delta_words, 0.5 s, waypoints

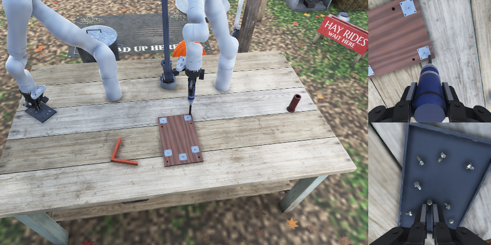R -774 1054 940, -13 99 5, -35 0 -94, 6. L 68 871 913, 1 100 0, 14 0 99, 34. Camera 1844, 3 78 63, 100 -3 0

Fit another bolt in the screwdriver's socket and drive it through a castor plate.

R down 2 tipaway 0 open 2 L down 1 close 34
